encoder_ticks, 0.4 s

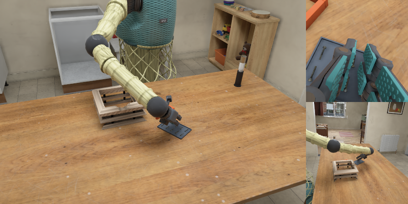R joints 74 41 89 58 -50 -85 -107, 847 -280 54, -32 63 -70, 89 45 0, 15. Torso joints 676. Base. Camera 1705 -862 816, -74 39 -54, 46 89 1
2891,2514,3066,2713,1480,1080,829,15,676,0,0,2048

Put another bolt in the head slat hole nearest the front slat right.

2889,2513,3064,2711,1479,1083,827,15,676,0,0,2048
